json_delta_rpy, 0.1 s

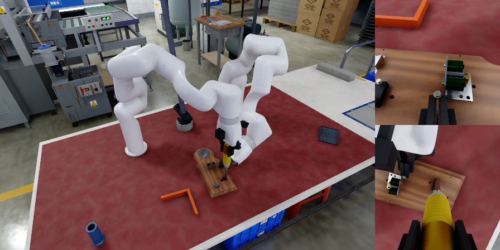R 485 -3 211, 1 1 -100, 98 20 1, 34. L 414 27 40, 0 -88 -47, -100 0 0, 2. Camera 1057 -404 858, -74 30 -60, 41 91 -6

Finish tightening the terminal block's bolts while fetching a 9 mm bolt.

{"right": {"position": {"x": -0.9, "y": 0.6, "z": 4.6}, "grip": 0.23}, "left": {"grip": 0.00}}
